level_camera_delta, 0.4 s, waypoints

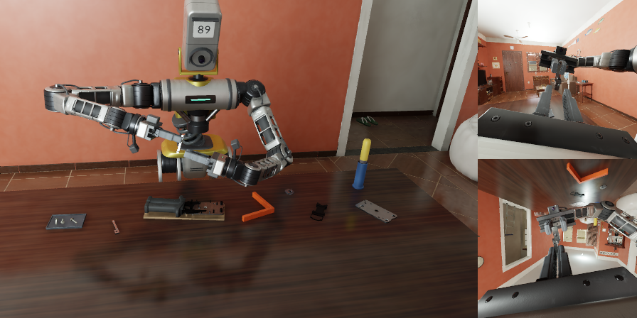R -166 512 1177, 96 25 -12, 6 25 97, 5. L -134 559 1169, -96 -25 12, 6 25 97, 22. Base. Camera 823, 2 44 90, 100 -5 0

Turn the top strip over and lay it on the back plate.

R500500500500500500495 L476497504499499500500
